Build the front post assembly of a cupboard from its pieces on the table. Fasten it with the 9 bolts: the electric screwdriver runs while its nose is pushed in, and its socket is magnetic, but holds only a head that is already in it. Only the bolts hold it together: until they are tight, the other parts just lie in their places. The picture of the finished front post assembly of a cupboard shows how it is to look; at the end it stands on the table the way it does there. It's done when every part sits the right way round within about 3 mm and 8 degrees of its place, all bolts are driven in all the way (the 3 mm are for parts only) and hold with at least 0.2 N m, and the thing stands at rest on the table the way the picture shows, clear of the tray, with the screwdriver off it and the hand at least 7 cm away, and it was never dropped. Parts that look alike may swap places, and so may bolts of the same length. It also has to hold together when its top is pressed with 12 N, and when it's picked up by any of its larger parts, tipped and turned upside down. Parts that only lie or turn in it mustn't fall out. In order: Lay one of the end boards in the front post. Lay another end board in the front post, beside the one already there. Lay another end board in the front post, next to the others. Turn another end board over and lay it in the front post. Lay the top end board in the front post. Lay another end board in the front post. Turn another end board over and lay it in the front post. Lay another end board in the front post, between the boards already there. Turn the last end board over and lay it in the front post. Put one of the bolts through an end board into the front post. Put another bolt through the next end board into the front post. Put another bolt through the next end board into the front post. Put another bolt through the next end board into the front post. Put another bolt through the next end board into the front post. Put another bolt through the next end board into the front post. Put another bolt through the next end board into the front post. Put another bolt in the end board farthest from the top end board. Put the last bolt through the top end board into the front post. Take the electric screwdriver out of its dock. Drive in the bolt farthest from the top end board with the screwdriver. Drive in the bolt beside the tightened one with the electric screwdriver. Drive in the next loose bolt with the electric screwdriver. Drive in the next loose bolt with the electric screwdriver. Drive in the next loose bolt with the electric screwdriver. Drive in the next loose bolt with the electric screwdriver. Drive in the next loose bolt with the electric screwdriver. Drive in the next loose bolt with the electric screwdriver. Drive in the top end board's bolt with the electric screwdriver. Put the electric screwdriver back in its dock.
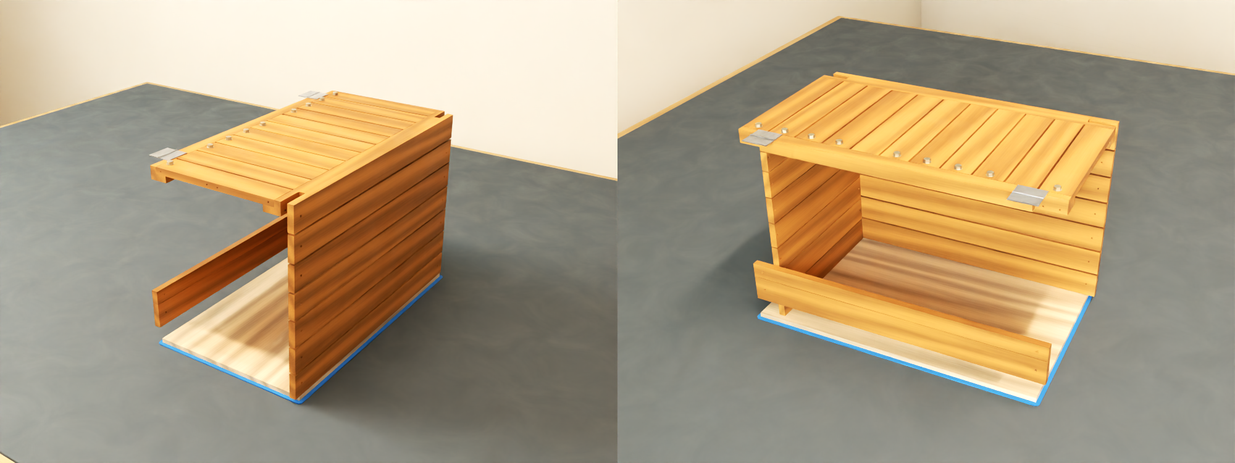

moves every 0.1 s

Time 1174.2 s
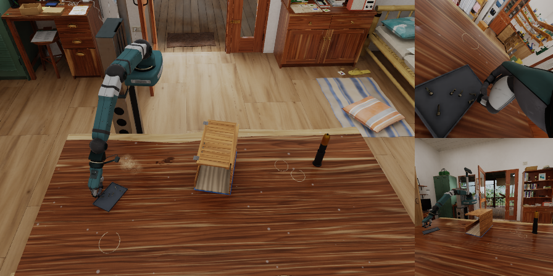C544 R373813478498600495480494402000t518541605i519552607m506545562e390713582

R494511501500502499500
R496509500
R498509500
R499509500
R500508500
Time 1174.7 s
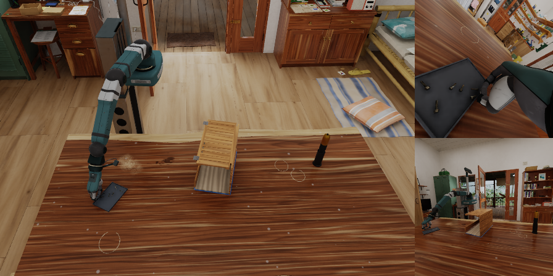C544 R371818478499600495478495402000t518541605i519552607m506545562e390718581

R503504500
R506500499500499500500
R506499498
R505499498500499500500
R505499499
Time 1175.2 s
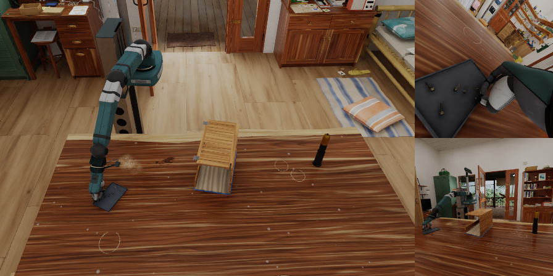C544 R373819477499600495480495402000t518541605i519552607m506545562e390719581

R504496500
R501490500
R500484500
R500480500
R501478500
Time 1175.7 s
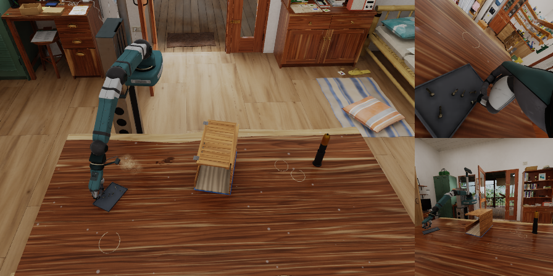C544 R374813477499600495480494402000t518541605i519552607m506545562e391714581

R501479501
R501482501
R501486500
R500491499
R500495499
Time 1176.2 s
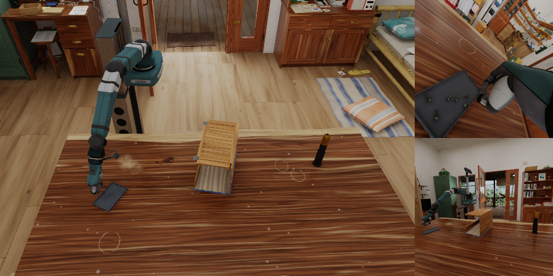C544 R374804477499600495480495402000t518541605i519552607m506545562e391707582

hold
hold
hold
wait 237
B502500498
R494500501 B510500490
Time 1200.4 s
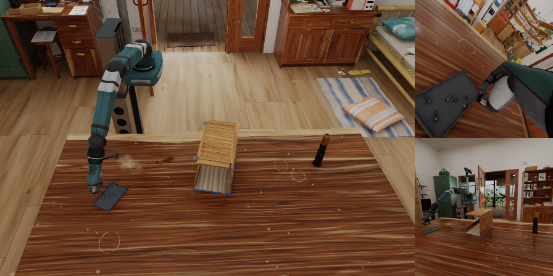C544 R374804477499600495480495402000t518541605i519552607m506545562e391707583

R484500502500502500500 B522500476
R473500504500504500500 B535499461
R465500507500506500500 B546498448
R463500509500506500500 B555497439
R470500510500505500500 B561496435
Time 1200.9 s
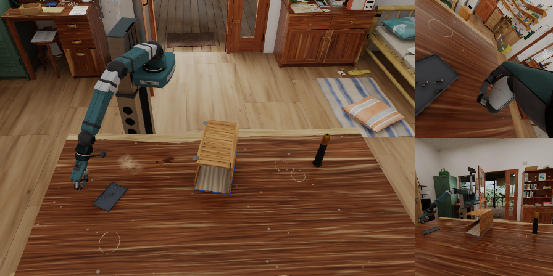C544 R352804485498600495458495409000t518541605i519552607m506545562e393708584

R479500509500503500500 B563496433
R487500506500502501500 B563496433
B559496437
R502500498500499500500 B553497444
R510500493500498500500 B544498455
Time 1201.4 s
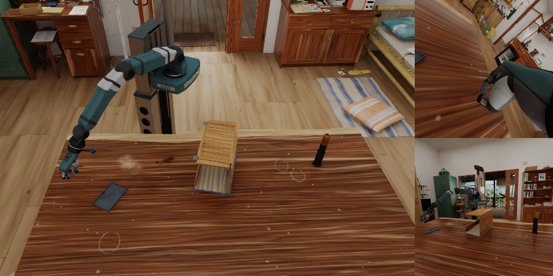C544 R337804498496600496436495424000t518541605i519552607m506545562e403708583

R518500487500497500500 B533499466
R523500482500496500500 B520499479
R527500480500495500500
R529500480500494500500
R524500484500495500500
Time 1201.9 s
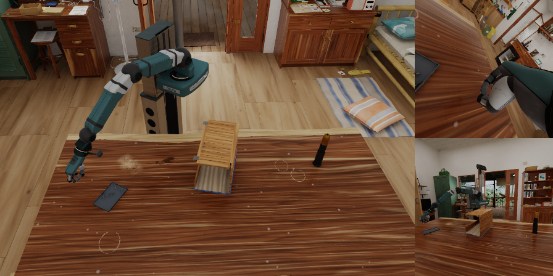C544 R347804492496600496437494423000t518541605i519552607m506545562e412707577

R516500490
R507500495
hold
R501500499
hold
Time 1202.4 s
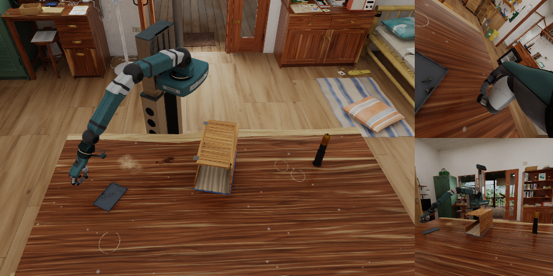C544 R351804489497600496439495421000t518541605i519552607m506545562e414707576

hold
hold
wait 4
R503501499500499501500i501497499m500500501
R509502496501496502500t500501500i500499500m500498503
R515504493501494503500t500496501i499504501m500498509
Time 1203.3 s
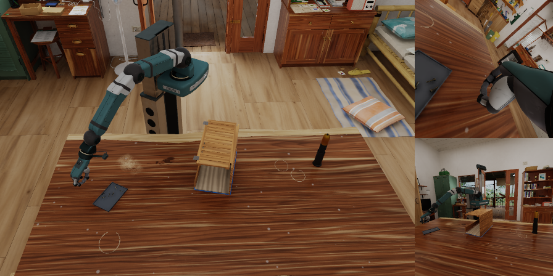C544 R354805488495600496442494419000t518541606i519553607m506544565e414707575

R520507492501492505500t500495501i499505501m500501508
R525509491501490506500t500494501i499506501m500500507
R529509488501488507500t500496500m500500504
R529510488501488507500t500496500i500504500m500500502
R526510490501490506500m500500501
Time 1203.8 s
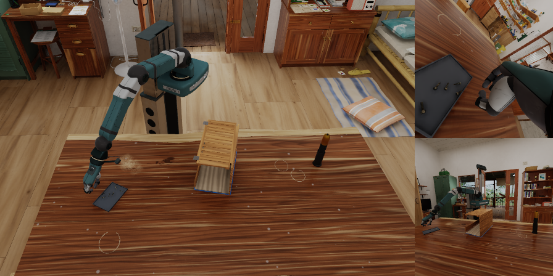C544 R367810482484599496460490409003t517534606i518560608m506544574e420706571

R521508492501492504500t500497500
R517506494501494503500
R511504497500496502500
R505501499500498501500
hold
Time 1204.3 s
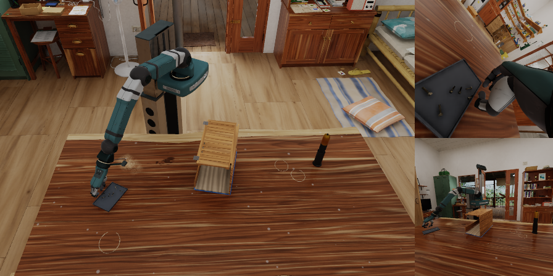C544 R372812480480598496468489406006t517532606i518562608m506543574e423707569

hold
hold
hold
R500500500
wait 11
R501500500
R505504498500499500500
R510508496500498500500
R510510497
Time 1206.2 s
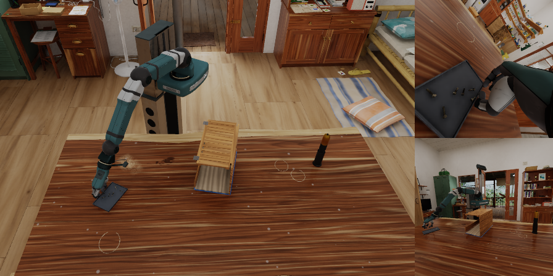C544 R374814479480598496469490405006t517532606i518562608m506543574e423708569

R506509498500499500500
R503509499
R502509499
R501509499
R500508499
